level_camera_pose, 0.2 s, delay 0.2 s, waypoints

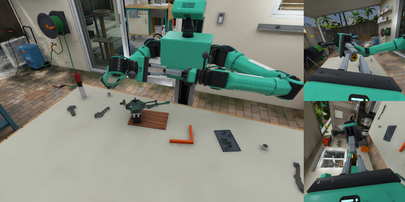R 44 340 670, 98 16 8, -13 94 -32, 19. L 71 341 664, -93 0 37, 35 34 87, 32. Base. Camera 1510, -2 61 79, 100 3 0
R511585417598516508487594468019 L518585416407500537535534587032 B500500500

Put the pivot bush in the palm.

R511585417598516509487594468011 L523585414407500537535534587032
